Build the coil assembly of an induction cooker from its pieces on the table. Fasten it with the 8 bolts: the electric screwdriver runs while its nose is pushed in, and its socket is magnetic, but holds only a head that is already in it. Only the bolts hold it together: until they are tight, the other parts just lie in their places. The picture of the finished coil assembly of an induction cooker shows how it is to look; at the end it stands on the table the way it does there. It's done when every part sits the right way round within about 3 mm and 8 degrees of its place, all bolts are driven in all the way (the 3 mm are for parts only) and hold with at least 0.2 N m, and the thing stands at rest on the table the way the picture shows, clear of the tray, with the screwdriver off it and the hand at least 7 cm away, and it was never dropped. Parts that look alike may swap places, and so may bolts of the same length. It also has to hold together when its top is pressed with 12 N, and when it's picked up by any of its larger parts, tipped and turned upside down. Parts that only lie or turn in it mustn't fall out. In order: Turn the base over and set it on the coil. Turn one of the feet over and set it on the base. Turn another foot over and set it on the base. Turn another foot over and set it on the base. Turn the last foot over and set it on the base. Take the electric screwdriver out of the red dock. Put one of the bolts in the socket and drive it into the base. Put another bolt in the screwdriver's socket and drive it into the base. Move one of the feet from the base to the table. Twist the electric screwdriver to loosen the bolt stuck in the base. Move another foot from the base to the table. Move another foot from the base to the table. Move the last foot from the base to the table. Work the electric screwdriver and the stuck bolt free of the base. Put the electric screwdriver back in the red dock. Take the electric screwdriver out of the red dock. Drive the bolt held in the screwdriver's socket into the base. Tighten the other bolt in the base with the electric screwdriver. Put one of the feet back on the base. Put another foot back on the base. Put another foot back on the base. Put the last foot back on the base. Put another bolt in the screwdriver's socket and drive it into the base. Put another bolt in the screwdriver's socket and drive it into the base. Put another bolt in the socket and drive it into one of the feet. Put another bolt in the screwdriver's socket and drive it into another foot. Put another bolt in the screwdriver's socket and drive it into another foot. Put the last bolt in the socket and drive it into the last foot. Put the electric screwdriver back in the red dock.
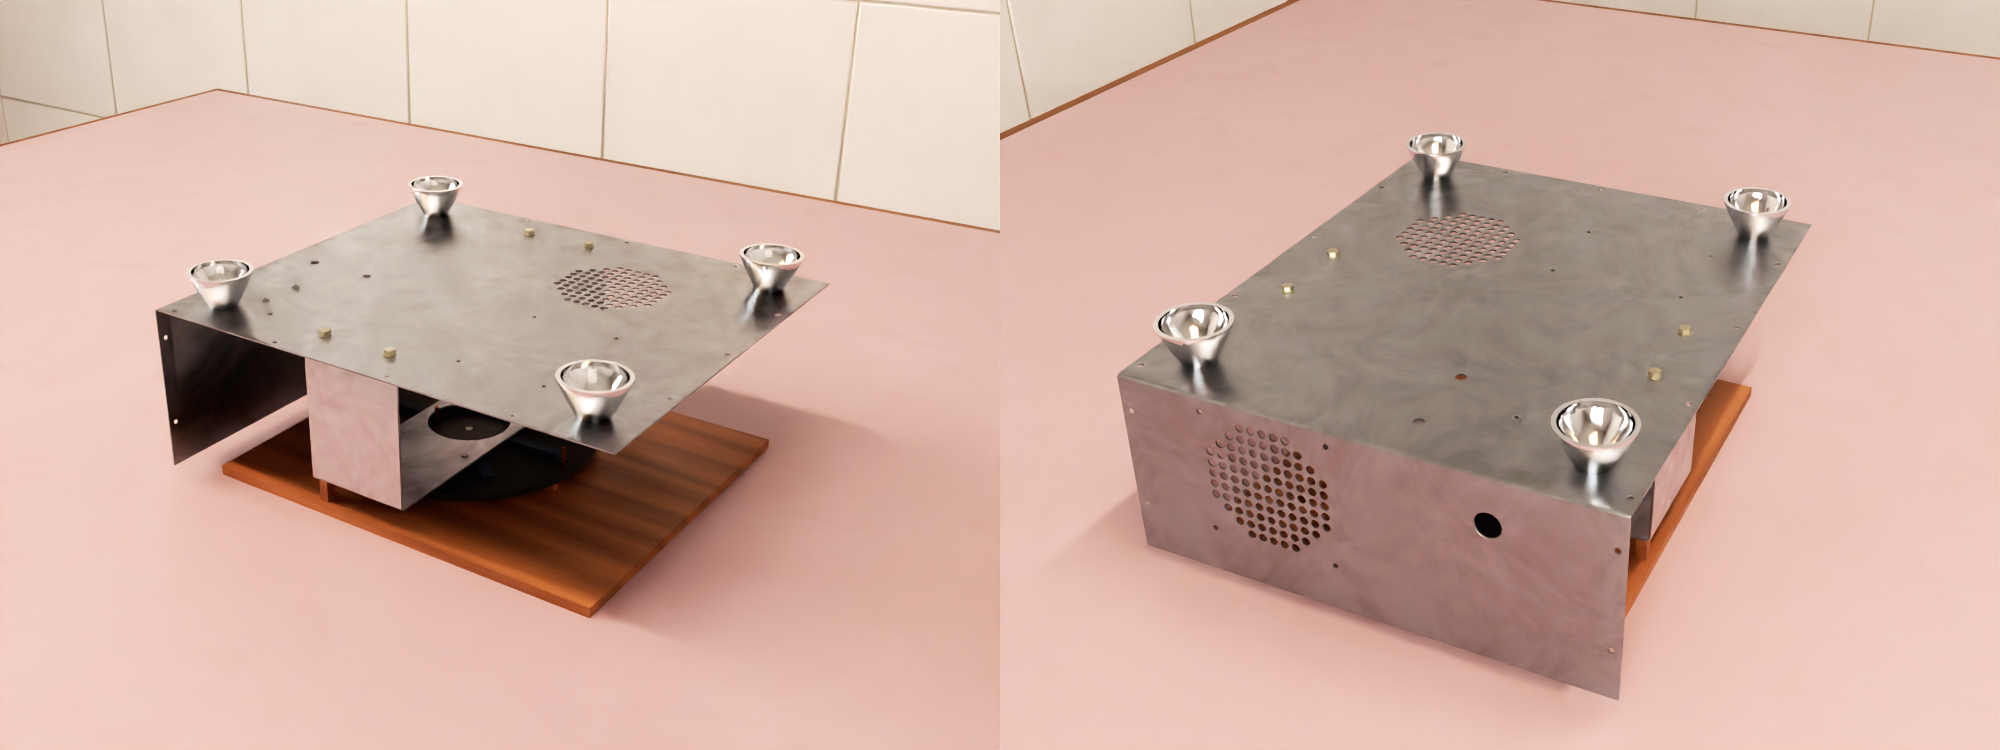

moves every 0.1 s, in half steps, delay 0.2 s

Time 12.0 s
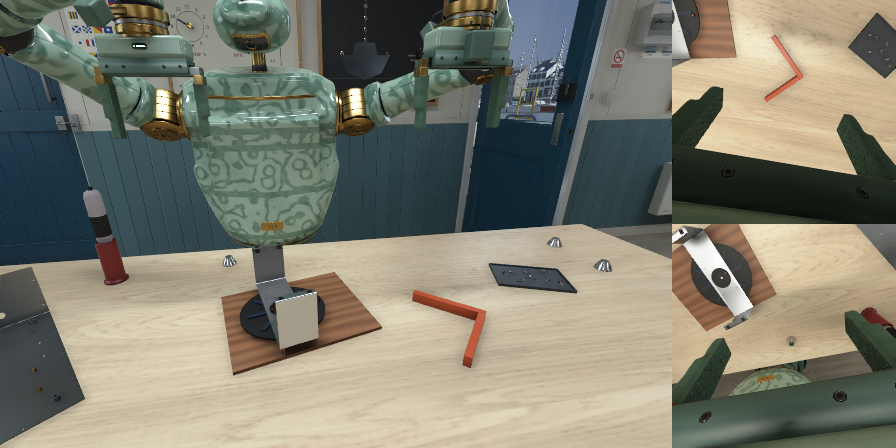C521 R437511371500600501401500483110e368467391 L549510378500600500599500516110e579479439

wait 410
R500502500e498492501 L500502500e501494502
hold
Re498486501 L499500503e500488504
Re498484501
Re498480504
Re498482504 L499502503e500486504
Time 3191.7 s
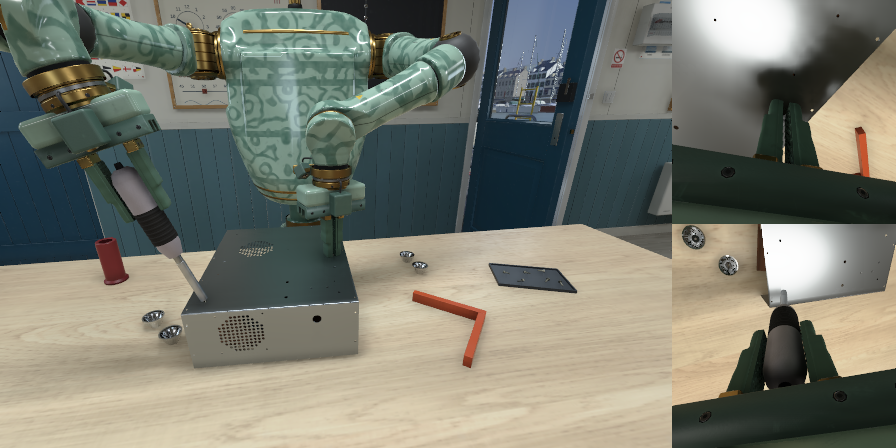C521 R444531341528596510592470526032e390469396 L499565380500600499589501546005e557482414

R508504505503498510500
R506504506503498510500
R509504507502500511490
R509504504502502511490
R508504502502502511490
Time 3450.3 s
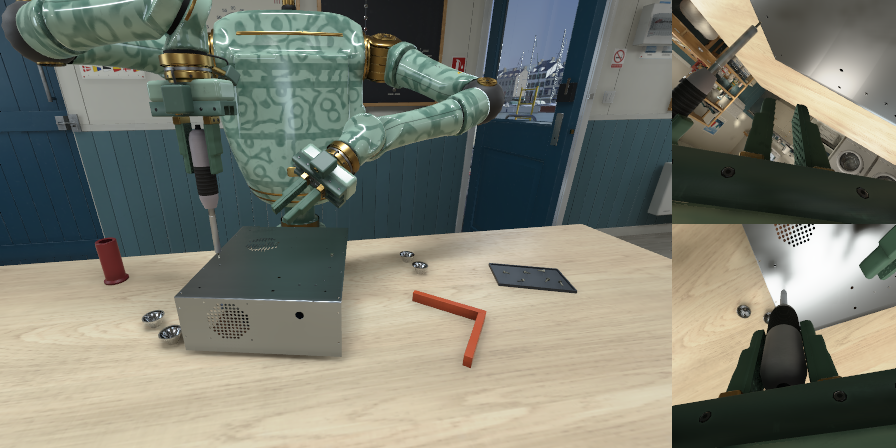C521 R450525371500600500598500483032e382472396 L478543371433550446574549454018e579500431

hold
hold
hold
hold
hold
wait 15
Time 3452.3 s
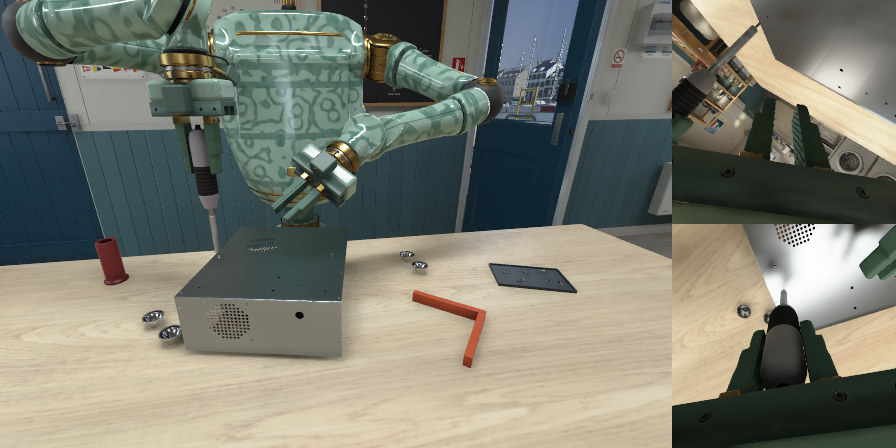C521 R450525371500600500598500483032e382472396 L478543371433550446574549454018e579500431

hold
hold
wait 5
R500500500
R500504500
R500508500
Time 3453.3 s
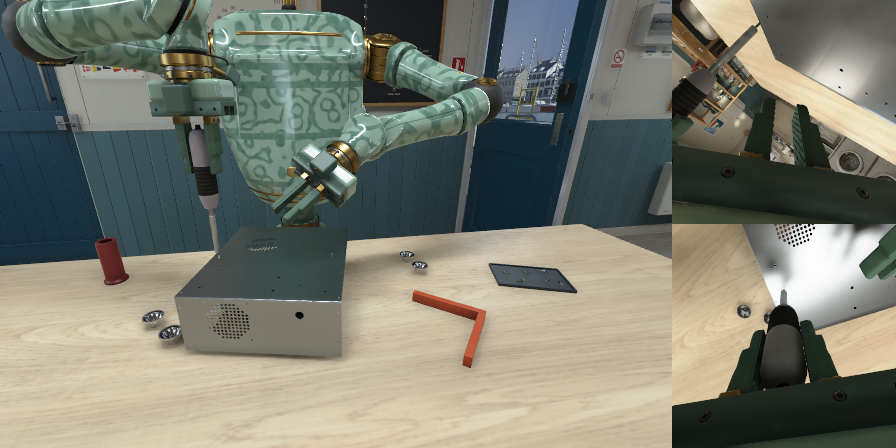C521 R450525371500600500598500483032e382472396 L478543371433550446574549454018e579500431

R500508500
R498506501
R498504501
R499502503
R501500502
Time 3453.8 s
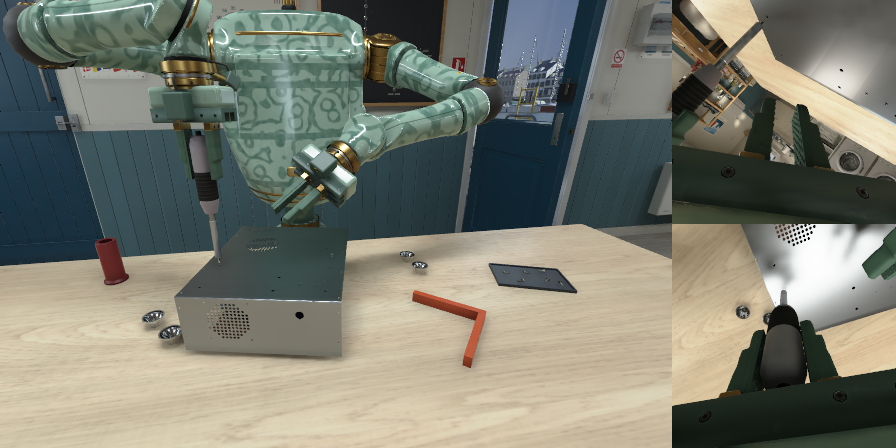C521 R450527371500600500598500482032e381473396 L478543371433550446574549454018e579500431

hold
hold
R499500503
hold
hold
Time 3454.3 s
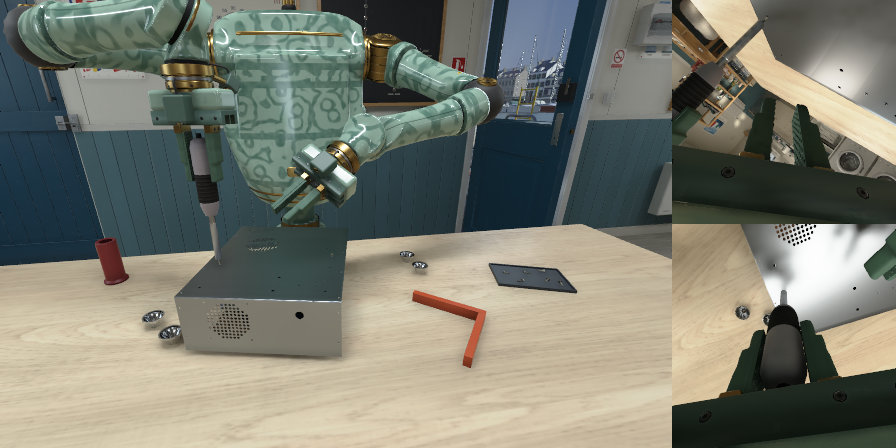C521 R450528371500600500598500483032e382474396 L478543371433550446574549454018e579500431

R500498500
hold
hold
R501500502
hold
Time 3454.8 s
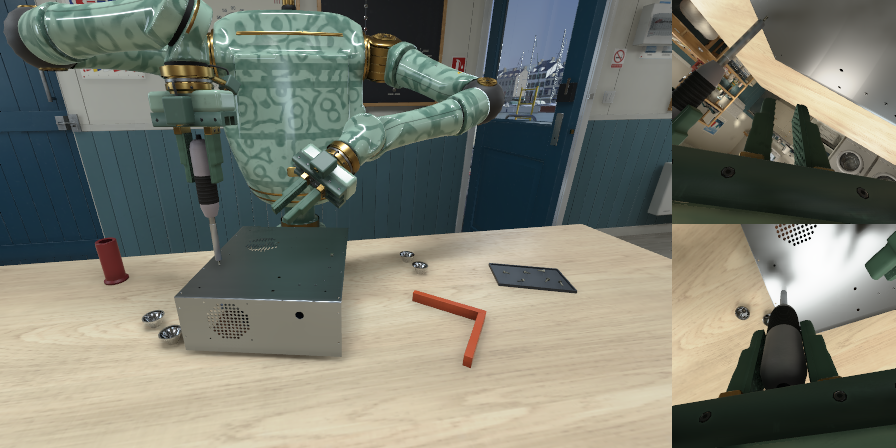C521 R450528371500600500598500483032e382474396 L478543371433550446574549454018e579500431

R501500502
hold
R498500501
R498500501
R501500502
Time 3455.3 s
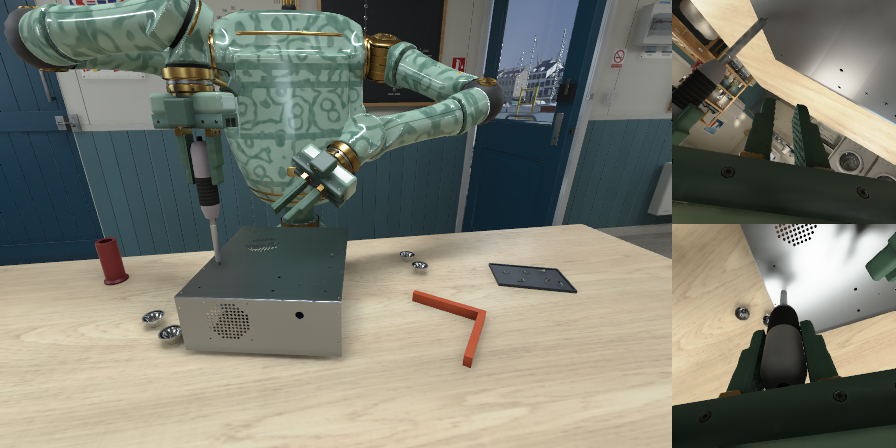C521 R450529371500600500598500483032e382474396 L478543371433550446574549454018e579500431

R501500502
R501500502
hold
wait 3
Re500490500
hold
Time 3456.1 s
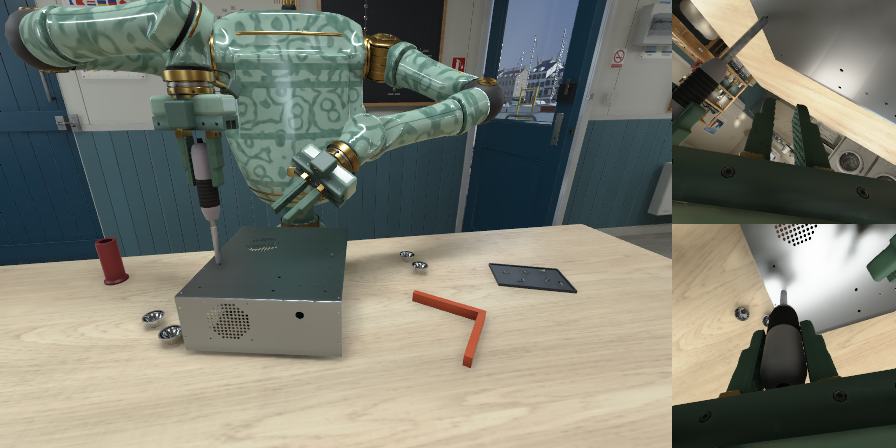C521 R450530371500600500598500483032e382475396 L478543371433550446574549454018e579500431

hold
R498502501
R498506501
R498508501
R500508500
